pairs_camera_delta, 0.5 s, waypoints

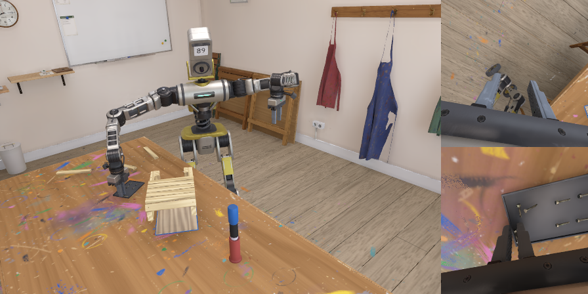R -489 230 1586, 6 91 42, 34 -41 85, 11. L 290 -141 1654, 6 91 42, -58 37 -73, 46. Base. Camera 868, -6 -91 -42

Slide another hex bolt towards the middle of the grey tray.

R: position x=+3 y=-1 z=+7 rotation rx=-0.1 ry=+0.0 rz=+0.0 | L: position x=+0 y=+0 z=+0 | base forward=+0 left=+0 turn_left=+0.0
